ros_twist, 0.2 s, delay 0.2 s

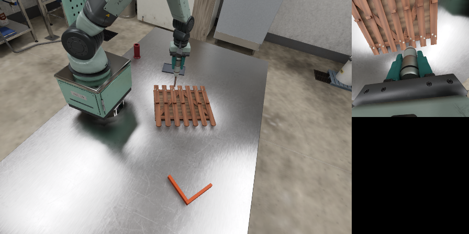R 284 266 189, 0 1 -100, -89 -46 -1, 33. Camera 527 -560 773, -16 64 -75, 92 37 12

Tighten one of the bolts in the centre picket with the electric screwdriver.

twist: {linear: {x: -0.002, y: -0.011, z: -0.019}, angular: {x: 0.00, y: 0.00, z: 0.00}}
gripper: {position: 0.023}
